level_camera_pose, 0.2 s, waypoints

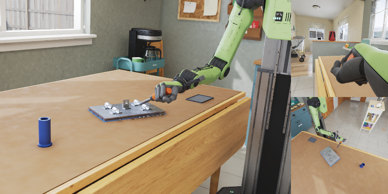R 88 349 1225, -16 67 -72, -81 -50 -29, 0, tips 35 64 102, 20 38 68, 6 37 67, -9 34 61. Base. Camera 466, 1 25 97, 100 -5 0
R522587556484567428419450471000t500500500i500500500m500500500r500500500 B500500500

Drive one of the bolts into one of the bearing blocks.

R516582554485559421416450479000t499501500i502509489m500509490r499508493
